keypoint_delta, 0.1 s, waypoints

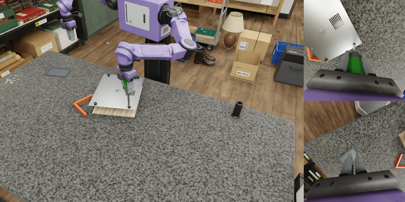R -519 688 1433, 0 100 0, 80 0 -60, 12. L -112 718 935, 1 100 2, 68 1 -73, 33. Base. Camera 919, 1 65 76, 100 -1 0

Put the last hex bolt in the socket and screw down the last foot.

R499500500502501499501501499 L503501502494500506508501492 B500500499
